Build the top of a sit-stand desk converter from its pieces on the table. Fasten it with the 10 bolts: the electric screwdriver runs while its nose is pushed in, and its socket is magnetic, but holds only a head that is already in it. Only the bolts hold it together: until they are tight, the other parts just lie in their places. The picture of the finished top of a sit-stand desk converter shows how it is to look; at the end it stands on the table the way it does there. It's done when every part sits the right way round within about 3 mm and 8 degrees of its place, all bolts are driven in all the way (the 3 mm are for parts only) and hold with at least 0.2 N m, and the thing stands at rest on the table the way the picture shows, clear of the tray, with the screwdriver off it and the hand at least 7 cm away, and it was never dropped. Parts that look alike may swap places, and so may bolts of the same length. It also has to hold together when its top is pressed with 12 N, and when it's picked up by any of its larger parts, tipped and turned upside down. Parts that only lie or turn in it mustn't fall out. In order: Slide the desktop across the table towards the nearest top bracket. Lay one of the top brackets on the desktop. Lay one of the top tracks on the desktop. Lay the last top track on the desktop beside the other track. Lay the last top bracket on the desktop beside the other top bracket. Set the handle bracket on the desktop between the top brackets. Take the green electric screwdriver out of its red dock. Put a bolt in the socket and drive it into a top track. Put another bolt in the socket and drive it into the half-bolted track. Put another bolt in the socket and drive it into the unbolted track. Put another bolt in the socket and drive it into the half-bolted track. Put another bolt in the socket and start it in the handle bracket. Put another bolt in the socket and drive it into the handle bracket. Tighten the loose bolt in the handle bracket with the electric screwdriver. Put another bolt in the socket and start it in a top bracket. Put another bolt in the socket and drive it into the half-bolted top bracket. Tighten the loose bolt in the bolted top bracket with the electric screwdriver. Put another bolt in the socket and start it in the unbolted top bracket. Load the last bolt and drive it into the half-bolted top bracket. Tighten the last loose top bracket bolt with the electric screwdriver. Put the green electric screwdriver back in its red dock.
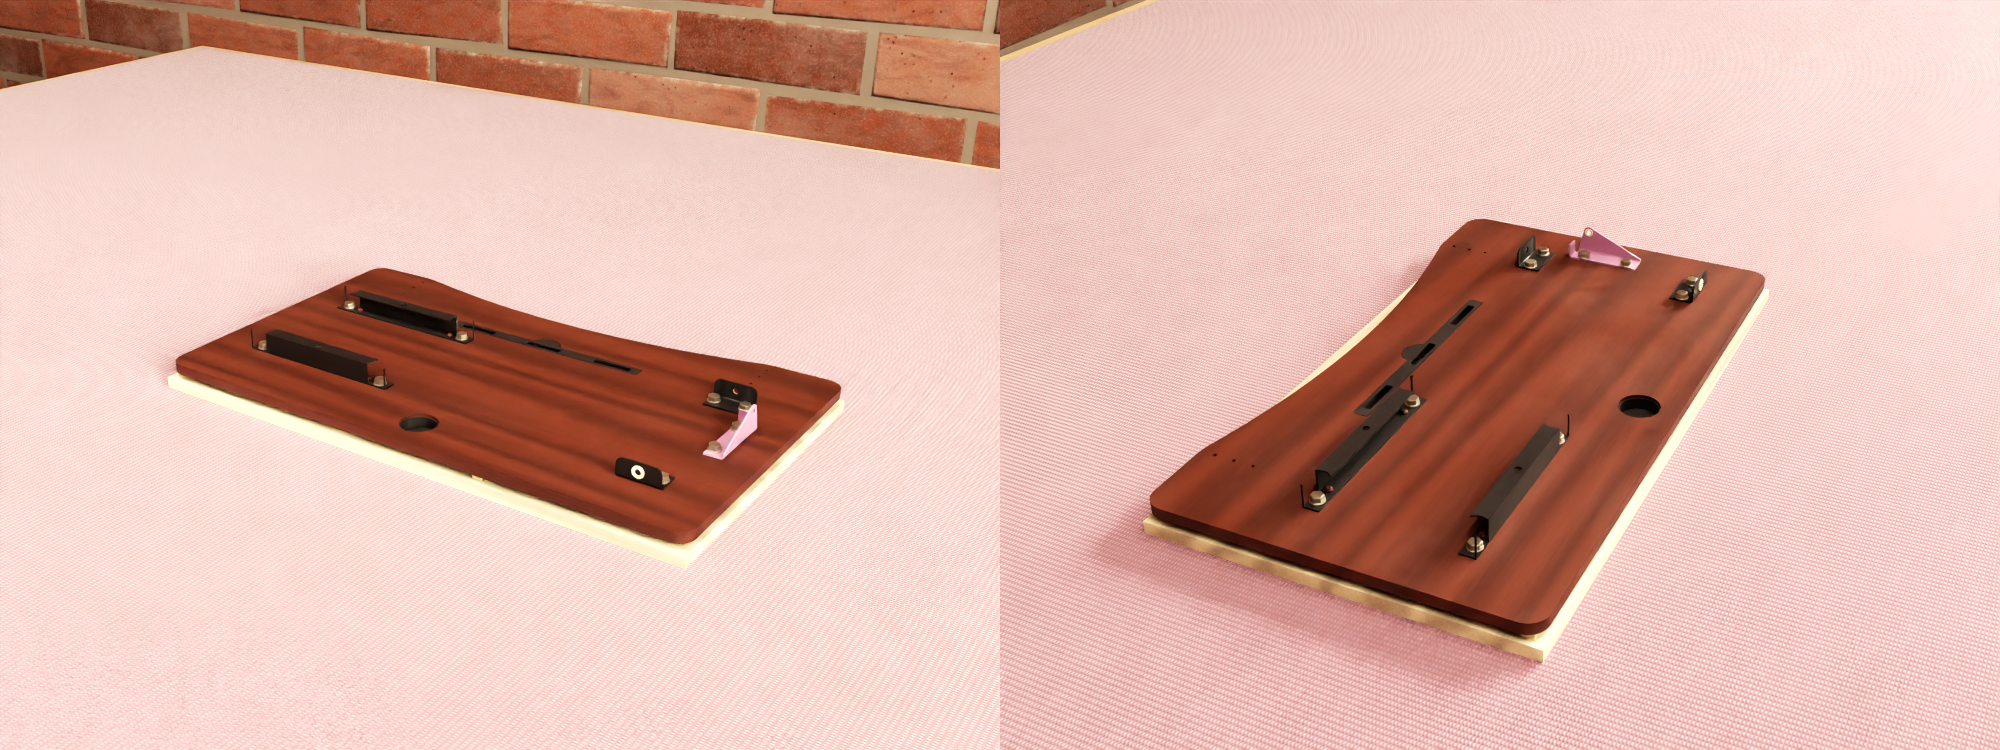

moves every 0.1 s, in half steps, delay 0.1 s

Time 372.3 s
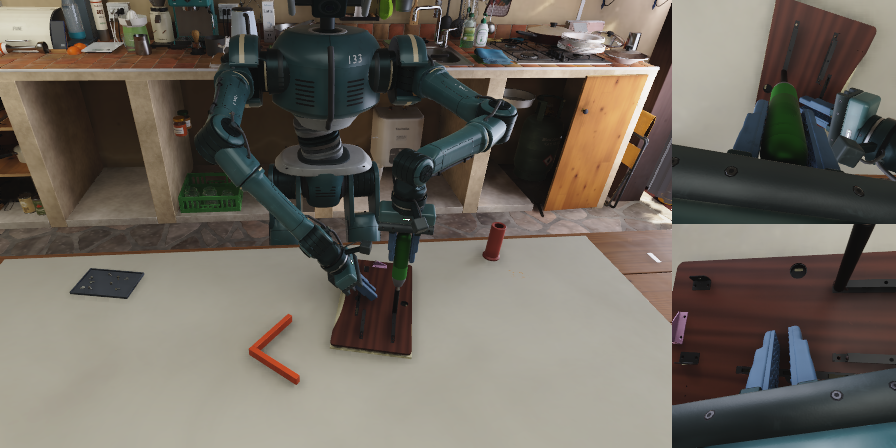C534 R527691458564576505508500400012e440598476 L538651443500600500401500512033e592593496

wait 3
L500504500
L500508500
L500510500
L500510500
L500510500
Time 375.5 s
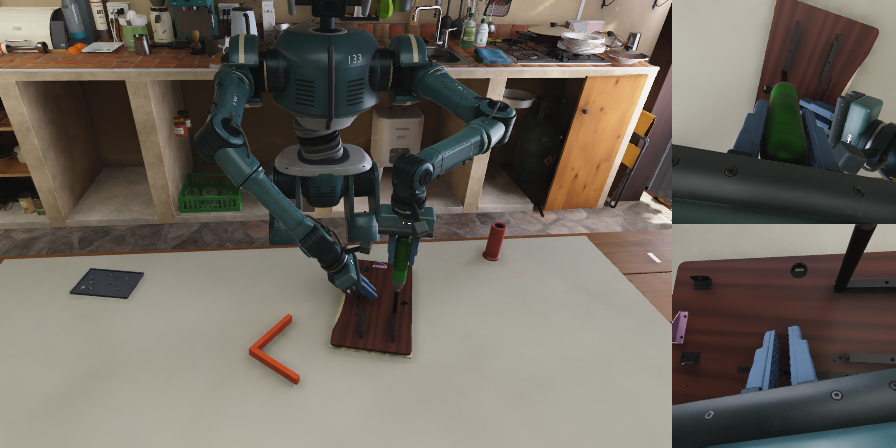C534 R527691458564576505508500400012e440598476 L538653443500600500401500512033e591593496

hold
hold
hold
Le500528507
hold
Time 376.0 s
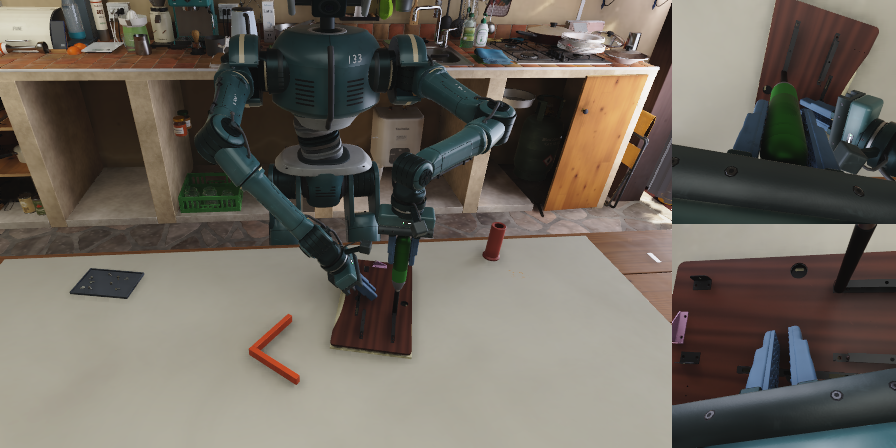C534 R527691458564576505508500400012e440598476 L538653443500600500401500512033e591593496

hold
hold
hold
hold
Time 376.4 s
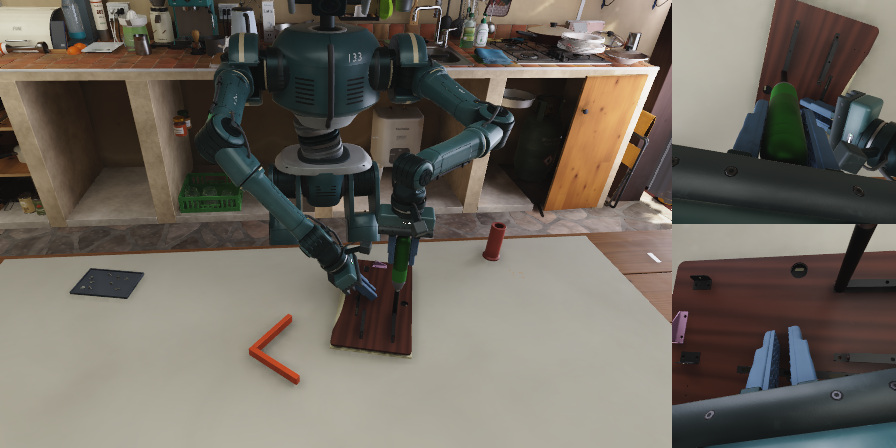C534 R527691458564576505508500400012e440598476 L538653443500600500401500512033e591596496

hold
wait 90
L499508502
R501504498 L499502502
R501506498 L499494502
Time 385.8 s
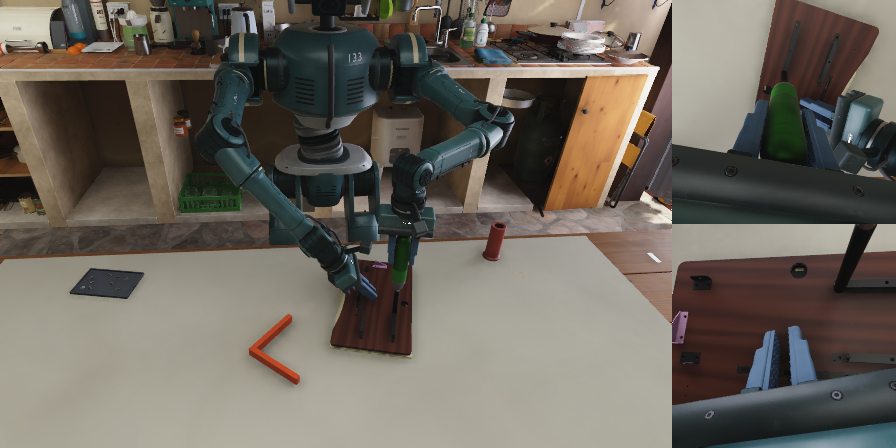C534 R527691458564576505508500400012e440598476 L538653443500600500401500512033e591596496

L499488502
L500484500
L497472500
L498460503
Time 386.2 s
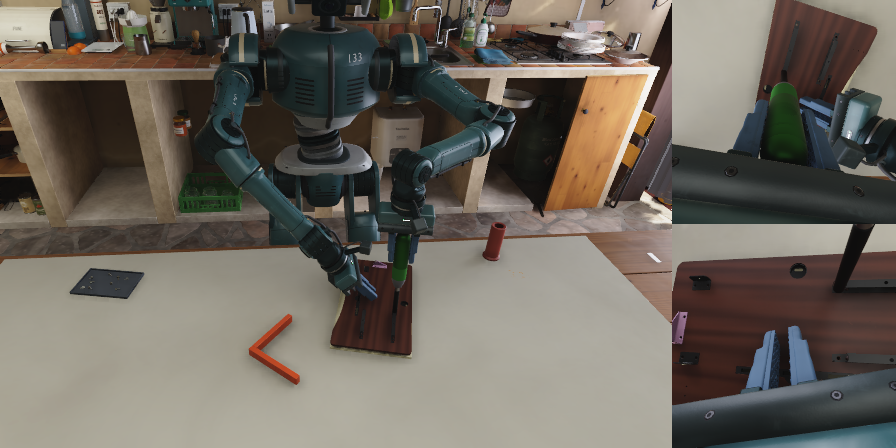C534 R527691458565576505508500400011e440598476 L538651443500600499401501512033e591595496

L501454506
R500494500 L504456508
R500476500 L504466508
R498456499 L504480505
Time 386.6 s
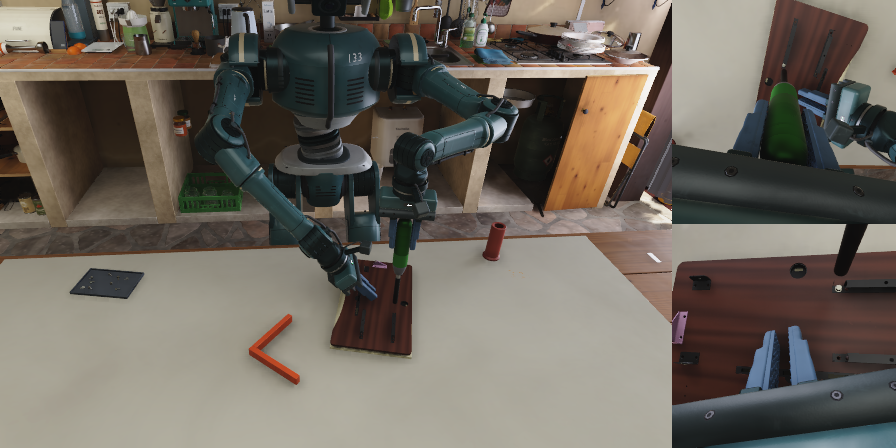C534 R527691458564576505508500400012e440598476 L538642445500600500401500512033e592592496

R493446503502502501500 L500490503
R469454502509512504500
R433472504521526508500
R408490505529536511500
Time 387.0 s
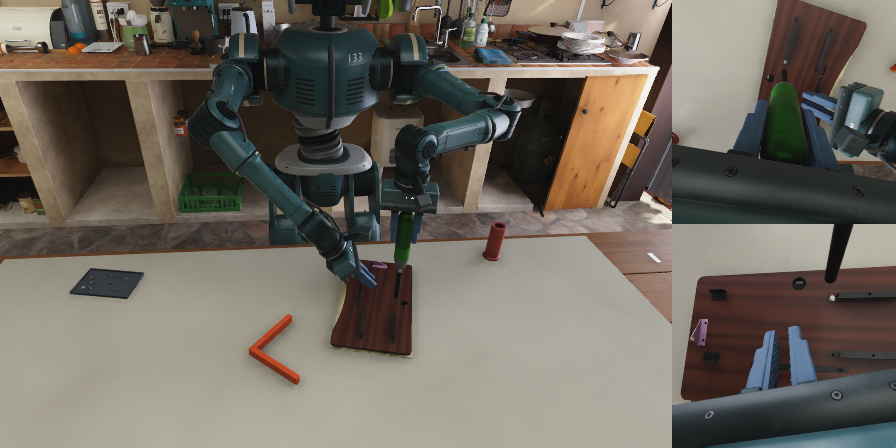C534 R524681458564577505504503400012e438587475 L538640445500600500401500512033e593591496

R396502507532542513500
R394508507534544515500
R389510506533546516500
R389508506531546515500e442474515
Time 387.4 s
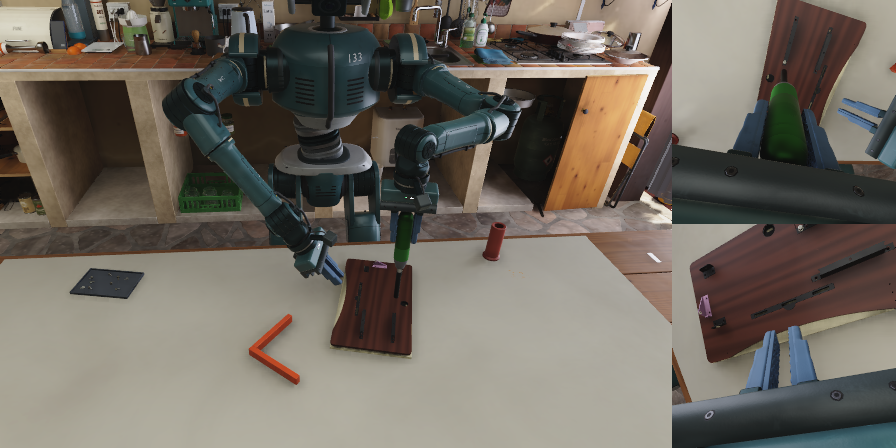C534 R503680459558581505474524407012e426578476 L538640445500600500401500512033e593591496

R389506506531546515500e428488522
R390506505528546516500
R393504504528546516500
R394504507527548514500
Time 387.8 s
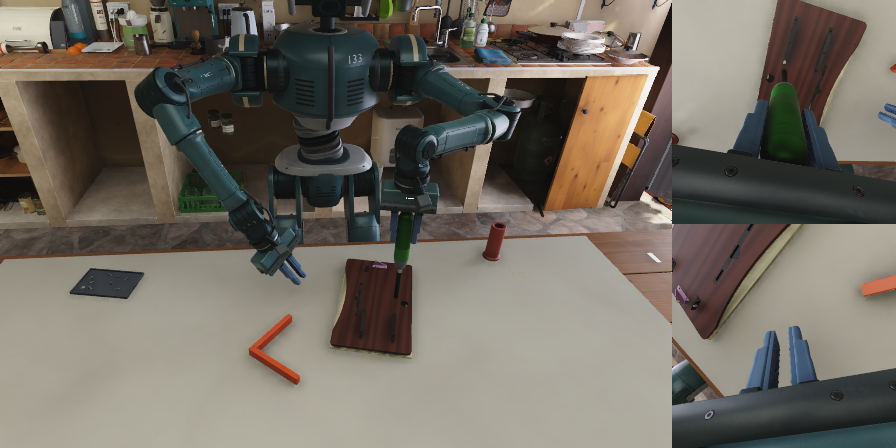C534 R479682461550586505441538429012e411575480 L538640445500600500401500512033e593591496

R392506506525550516500
R392508506525550516500
R393506504524550515500
R392502506523552516500
